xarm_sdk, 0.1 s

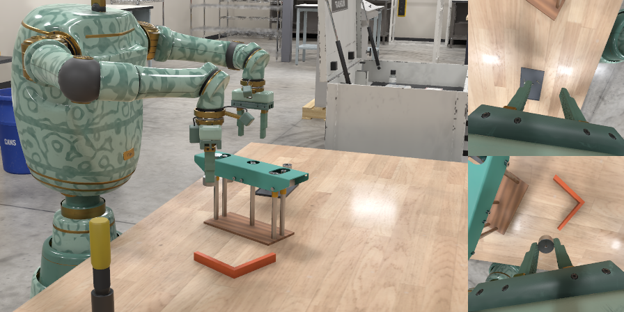R 483 -228 189, 0 0 -100, 41 -91 0, 30. L 444 193 191, 0 0 -100, -100 8 0, 56. Base. Camera 1033 -1606 635, -32 91 -26, 94 34 1
right.set_servo_cartesian([482.7, -227.5, 188.6, -180.0, 0.0, 24.3])
right.set_gripper_position(234)
left.set_servo_cartesian([444.0, 193.3, 190.8, 180.0, -0.2, -94.8])
left.set_gripper_position(436)
base.move(0.0, 0.0, 0.0)

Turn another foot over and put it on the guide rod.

right.set_servo_cartesian([492.6, -183.0, 213.9, -180.0, 0.1, 31.5])
right.set_gripper_position(156)
left.set_servo_cartesian([447.4, 240.8, 173.2, 180.1, -0.1, -94.0])
base.move(-0.1, -0.1, 0.0)
